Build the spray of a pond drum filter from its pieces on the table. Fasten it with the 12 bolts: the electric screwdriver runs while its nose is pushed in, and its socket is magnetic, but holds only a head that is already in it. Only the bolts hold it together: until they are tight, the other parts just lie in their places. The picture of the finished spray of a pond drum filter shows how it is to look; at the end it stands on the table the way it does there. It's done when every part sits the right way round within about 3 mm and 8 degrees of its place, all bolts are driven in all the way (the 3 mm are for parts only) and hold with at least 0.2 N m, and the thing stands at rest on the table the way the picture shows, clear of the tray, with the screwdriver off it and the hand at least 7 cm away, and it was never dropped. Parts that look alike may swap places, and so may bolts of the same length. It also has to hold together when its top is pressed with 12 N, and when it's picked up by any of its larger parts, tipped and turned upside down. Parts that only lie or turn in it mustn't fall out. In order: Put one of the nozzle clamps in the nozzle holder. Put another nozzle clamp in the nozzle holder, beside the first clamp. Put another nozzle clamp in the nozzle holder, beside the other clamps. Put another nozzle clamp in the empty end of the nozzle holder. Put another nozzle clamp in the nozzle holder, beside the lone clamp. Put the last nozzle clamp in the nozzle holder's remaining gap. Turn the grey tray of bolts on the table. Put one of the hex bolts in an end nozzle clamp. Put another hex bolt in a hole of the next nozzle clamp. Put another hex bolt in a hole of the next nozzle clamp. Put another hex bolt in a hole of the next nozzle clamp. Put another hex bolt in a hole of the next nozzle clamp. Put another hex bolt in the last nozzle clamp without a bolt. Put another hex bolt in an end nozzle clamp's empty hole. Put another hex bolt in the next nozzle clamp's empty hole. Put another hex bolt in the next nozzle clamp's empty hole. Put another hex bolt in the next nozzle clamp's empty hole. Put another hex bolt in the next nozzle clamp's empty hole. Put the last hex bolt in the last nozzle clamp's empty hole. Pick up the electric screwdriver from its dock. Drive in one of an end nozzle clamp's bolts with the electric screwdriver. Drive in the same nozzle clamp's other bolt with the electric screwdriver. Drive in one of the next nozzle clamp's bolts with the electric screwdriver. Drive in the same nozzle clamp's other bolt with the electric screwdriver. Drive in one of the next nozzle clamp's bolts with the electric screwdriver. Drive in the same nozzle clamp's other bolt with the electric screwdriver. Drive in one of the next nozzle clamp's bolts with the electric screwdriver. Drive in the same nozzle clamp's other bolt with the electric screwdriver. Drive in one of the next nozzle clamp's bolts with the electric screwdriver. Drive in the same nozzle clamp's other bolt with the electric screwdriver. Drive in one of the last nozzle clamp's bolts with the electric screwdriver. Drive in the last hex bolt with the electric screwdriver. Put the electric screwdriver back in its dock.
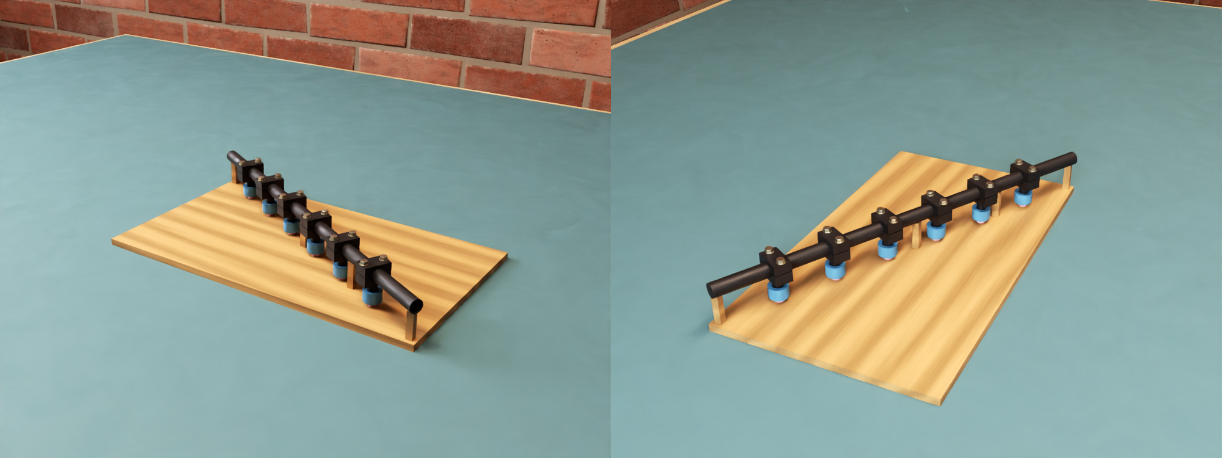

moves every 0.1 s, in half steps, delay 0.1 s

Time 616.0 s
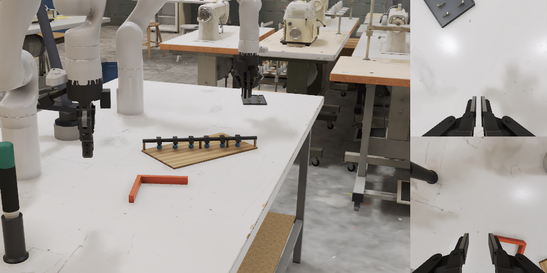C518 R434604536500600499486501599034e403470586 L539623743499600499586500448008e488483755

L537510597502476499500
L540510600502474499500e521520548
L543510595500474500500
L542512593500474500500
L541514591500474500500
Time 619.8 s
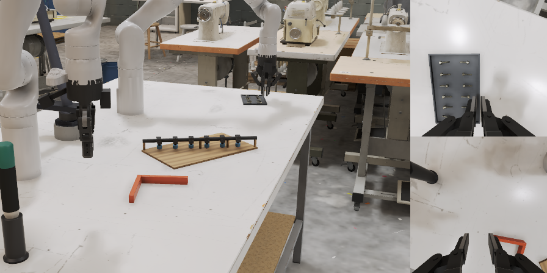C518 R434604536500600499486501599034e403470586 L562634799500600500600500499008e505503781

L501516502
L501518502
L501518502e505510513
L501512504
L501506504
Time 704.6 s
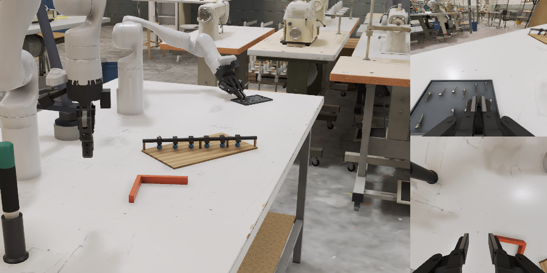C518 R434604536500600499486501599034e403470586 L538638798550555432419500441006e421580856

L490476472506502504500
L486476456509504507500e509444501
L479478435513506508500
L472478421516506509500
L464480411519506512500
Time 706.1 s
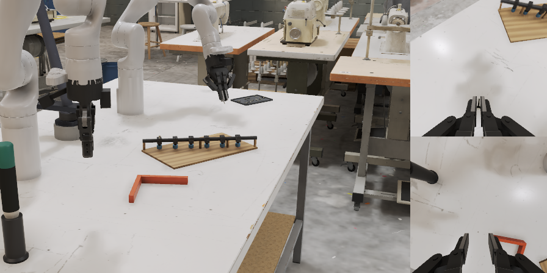C518 R434604536500600499486501599034e403470586 L516625739522589460410502455006e466497816

L465492421520508508500
L467494425520508508500
L471496425519506506500
L471494425519506506500e518476390
L470492422517508507500
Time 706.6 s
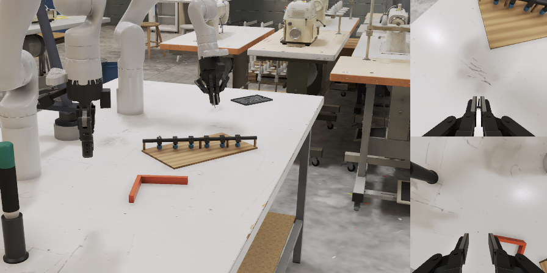C518 R434604536500600499486501599034e403470586 L508624719514596475408503461006e476480778

L467492418520508508500
L463494415522508507500
L464494411522508507500
L463496407524510506500
L463498403524510506500
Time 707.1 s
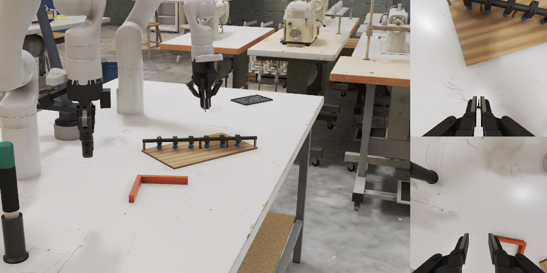C518 R434604536500600499486501599034e403470586 L499622697506600493405504468006e481479753

L461498397524510506500
L461498397525510506500
L463496396525510506500
L462498401525510506500
L464500405525510504500
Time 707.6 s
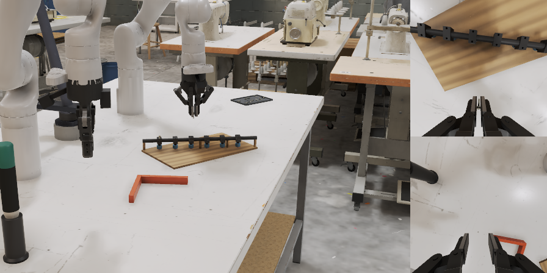C518 R434604536500600499486501599034e403470586 L490621671501599514403504477006e489489723

L462504405525510504500
L466508406525508504500e495582374
L471512413524508502500
L475514424520508501500
L481516441515506501500
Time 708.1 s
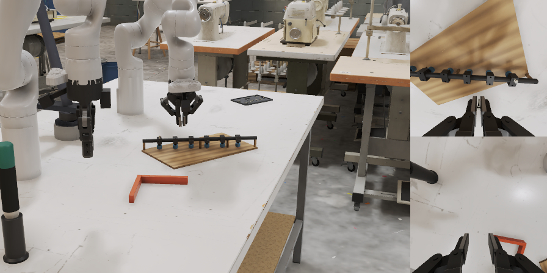C518 R434604536500600499486501599034e403470586 L481622648500594535401505486006e489507692

L488518460511504500500
L494518477
L496514489
L499510496500500500500
hold
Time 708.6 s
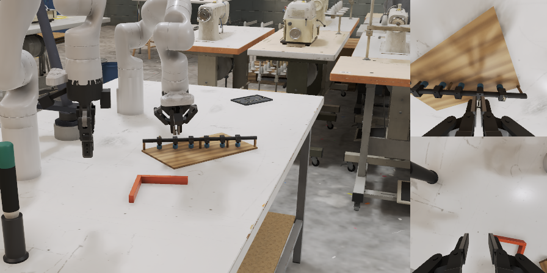C518 R434604536500600499486501599034e403470586 L478625640500591541401505488006e484518678

hold
hold
hold
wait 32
L500504500
L500508500
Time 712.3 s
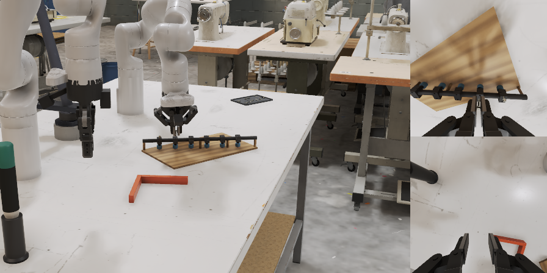C518 R434604536500600499486501599034e403470586 L478626640500591541401505488006e484518678

L500510500502500499500
L500508500
L500506500
L501504502
L499504503
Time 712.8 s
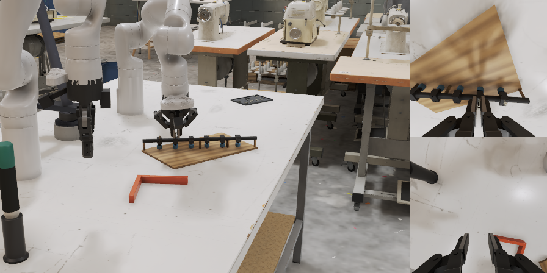C518 R434604536500600499486501599034e403470586 L478628640500591542401506488006e484520677

hold
hold
L498504501
hold
L499504503
L499506503
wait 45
L498502501
hold
L497498499
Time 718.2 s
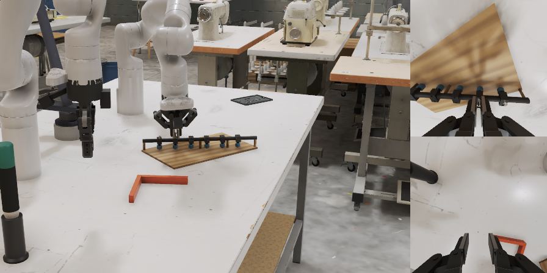C518 R434604536500600499486501599034e403470586 L477628640500591542401506488006e484519677

hold
L499500496
L499502498
hold
hold
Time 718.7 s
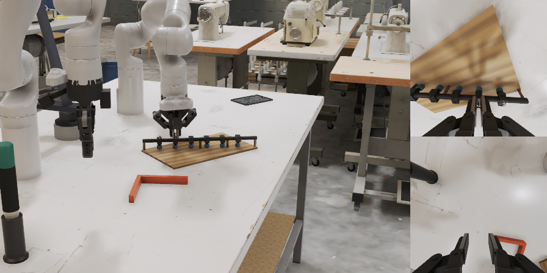C518 R434604536500600499486501599034e403470586 L477628640500591542401506488006e484520677

L501502502
L501504502
L499504503
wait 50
L500500500
hold
L499498498
L501498497
L502502499
hold
hold
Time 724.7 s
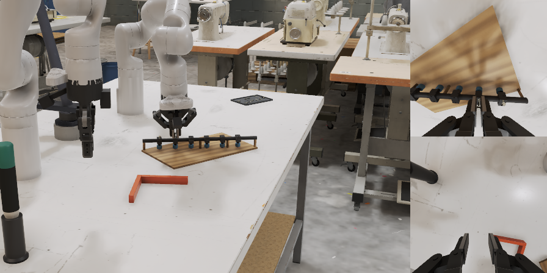C518 R434604536500600499486501599034e403470586 L477628640500591542401506488006e484519677

L501502502
hold
L500502500
hold
L500502500
hold
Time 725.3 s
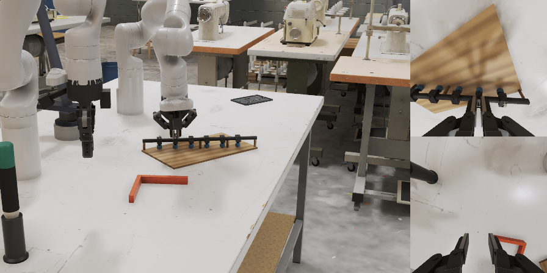C518 R434604536500600499486501599034e403470586 L477628640500591542401506488006e484520677

L499500503
hold
L500500500
hold
hold
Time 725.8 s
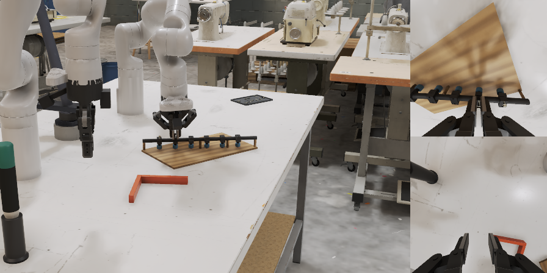C518 R434604536500600499486501599034e403470586 L477629640500591542401506488006e484520677

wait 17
L500502500
L502504499
hold
L502504499
hold
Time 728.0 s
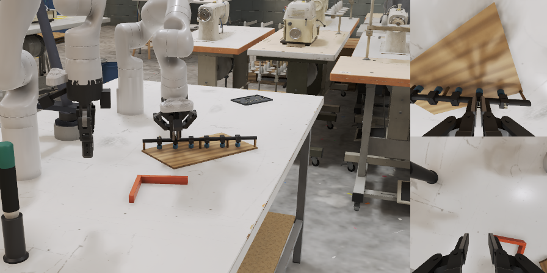C518 R434604536500600499486501599034e403470586 L477629640500591542401506488006e484520676

L500504500
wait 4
L500500500
hold
hold
hold
L500502500
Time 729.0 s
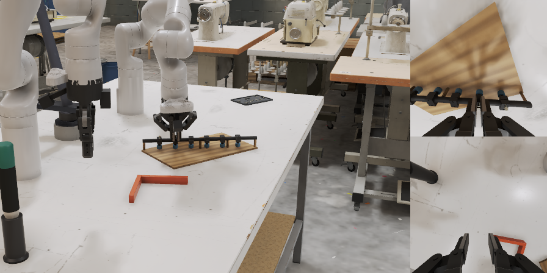C518 R434604536500600499486501599034e403470586 L477630640500591542401506488006e484520676

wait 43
L500500500500500500505
hold
hold
hold
hold
hold
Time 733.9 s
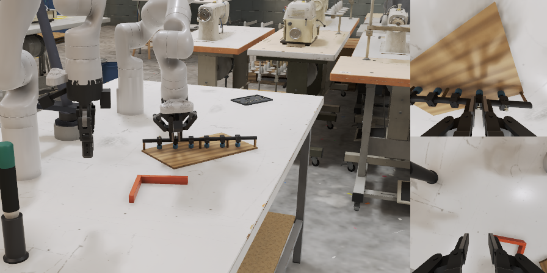C518 R434604536500600499486501599034e403470586 L477630640500591542401506488011e484521676

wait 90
L500498500
L500494500
L502486506
L507478514
L515476529498498501500
L520476544496494499500e526462550
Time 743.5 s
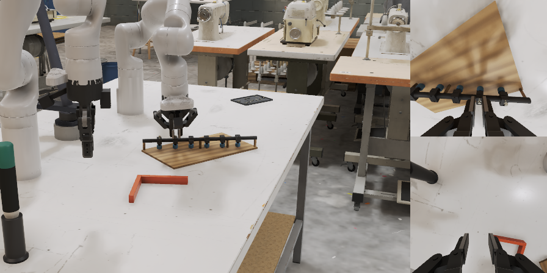C518 R434604536500600499486501599034e403470586 L478627641500591542401506488011e484518678

L526480561494492500500
L531484576492492501500
L537488586491492499500
L539488590489490500500
L539490590489490500500
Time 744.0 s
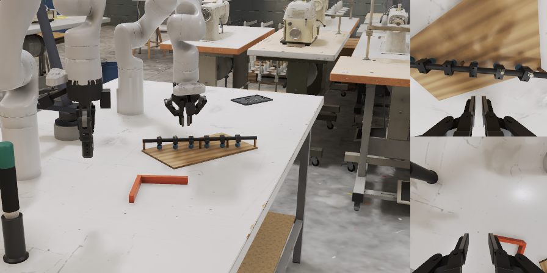C518 R434604536500600499486501599034e403470586 L485623658499593536402506482011e491506695

L541490590489490498500
L538494588487490498500
L537496591487490498500e503456603
L536498593486490497500
L533496592485490495500
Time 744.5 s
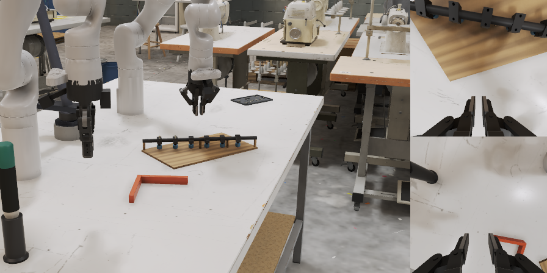C518 R434604536500600499486501599034e403470586 L495621681497597526404505473011e493492721

L538498595483490495500
L542498593483490495500
L543498591483490495500e475474602
L539500590481490494500
L537504591481490494500
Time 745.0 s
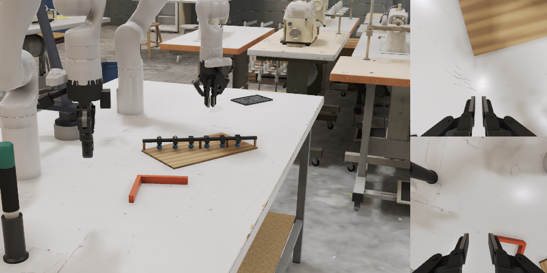C518 R434604536500600499486501599034e404470586 L505621705500599512407504464011e487483747

L539506590481490494500
L539506590480490492500
L537506593480490490500
L537506593480490490500
L539506592480490490500
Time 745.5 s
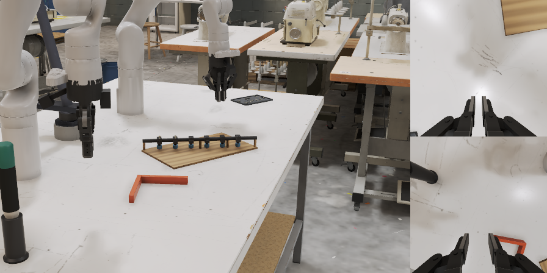C518 R434604536500600499486501599034e404470586 L515622729506600494411503455011e479480771

L537508591480490490500e467528620
L537508591479488488500
L535512592479488488500
L533512592478490487500
L533512592478490487500
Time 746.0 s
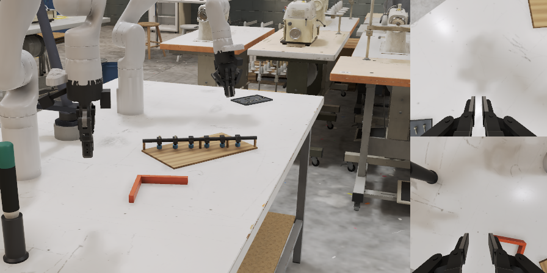C518 R434604536500600499486501599034e404470586 L524624752517596477415502447011e469487801

L533510592478490487500
L532512590478488487500
L530516591478488485500
L533516592477490483500
L535514598477490483500
